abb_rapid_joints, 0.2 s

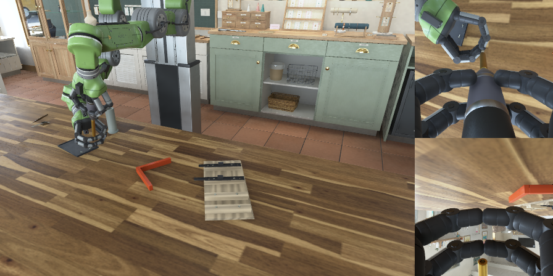R joints -13 -11 35 55 74 -56 -152, 546 74 87, 43 75 -50, -87 50 0, 0, tips 18 -7 129, 18 6 129, -18 7 129, -18 -7 129. L joints 3 30 53 11 76 -140 -31, 587 138 243, -23 -37 -90, -11 93 -36, 15, tips 19 16 130, 18 -14 130, -18 -10 129, -18 12 130. Torso joints 785. Base. Camera 1219 851 589, -80 -39 -46, -43 90 -1
T_ROB_R: MoveAbsJ [-13.0,-10.5,35.0,54.5,74.1,-55.5,-152.1], vmax, fine, tool0;
T_ROB_R: g_MoveTo 0.0;
T_ROB_R: Set_thumb [18.4,-6.6,129.1];
T_ROB_R: Set_index [18.4,5.7,128.7];
T_ROB_R: Set_middle [-18.4,6.5,128.9];
T_ROB_R: Set_ring [-18.4,-7.1,128.9];
T_ROB_L: MoveAbsJ [3.3,30.4,53.0,11.2,75.8,-139.6,-31.5], vmax, fine, tool0;
T_ROB_L: g_MoveTo 14.7;
T_ROB_L: Set_thumb [18.7,16.2,130.1];
T_ROB_L: Set_index [18.4,-14.5,130.2];
T_ROB_L: Set_middle [-18.4,-10.3,129.5];
T_ROB_L: Set_ring [-18.4,12.1,130.2];
Set_torso [784.7];
Set_base [0.0,0.0,0.0];

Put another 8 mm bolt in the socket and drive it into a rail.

T_ROB_R: MoveAbsJ [-13.0,-10.6,35.5,53.3,74.6,-55.0,-153.1], vmax, fine, tool0;
T_ROB_R: Set_thumb [18.4,-4.5,127.9];
T_ROB_R: Set_index [18.4,2.0,126.9];
T_ROB_R: Set_middle [-18.4,3.0,127.0];
T_ROB_R: Set_ring [-18.4,-3.6,127.0];
T_ROB_L: MoveAbsJ [3.3,30.3,50.7,15.0,77.3,-141.7,-37.2], vmax, fine, tool0;
T_ROB_L: g_MoveTo 0.1;
T_ROB_L: Set_thumb [18.6,11.3,127.2];
T_ROB_L: Set_index [19.4,-3.4,123.2];
T_ROB_L: Set_middle [-17.4,-8.1,128.6];
T_ROB_L: Set_ring [-17.4,7.1,127.2];
Set_torso [788.4];
Set_base [0.1,0.0,0.0];
